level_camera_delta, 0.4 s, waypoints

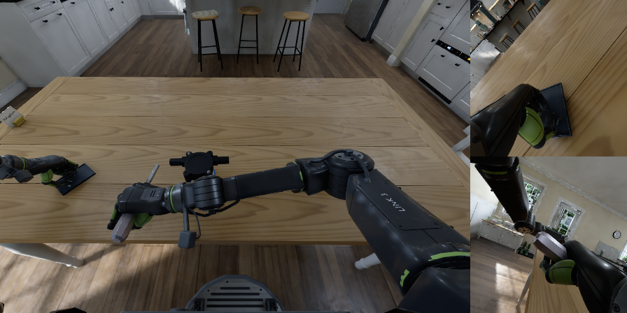R -259 433 160, -65 73 -21, -76 -64 13, 0, tips 35 66 101, 20 40 66, 6 39 66, -9 34 62, -22 32 59. L -588 575 369, -1 100 -5, -32 -5 -95, 2, tips 18 -34 106, 18 -60 108, 6 -44 74, -9 -40 66, -21 -39 59. Base. Head 0 50. Camera 583, 0 77 64, 100 0 0

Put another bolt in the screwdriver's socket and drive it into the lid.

R500499500500500500500t499503498i500505490m499505489r498510492l500508491 L500508499500500500501t500500500i500500500m500500500r500500500l500500500 B500500500
